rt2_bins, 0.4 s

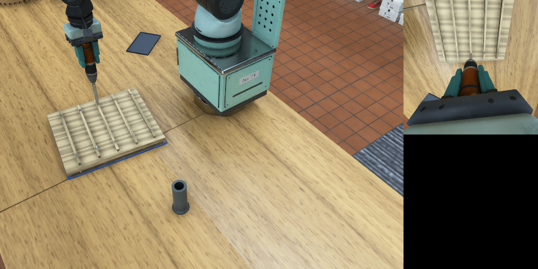R 375 -182 212, 6 3 -100, 100 0 6, 35. Camera 645 818 912, -39 -57 -73, -82 57 -1

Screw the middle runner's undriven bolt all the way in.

0 128 128 126 128 128 128 254
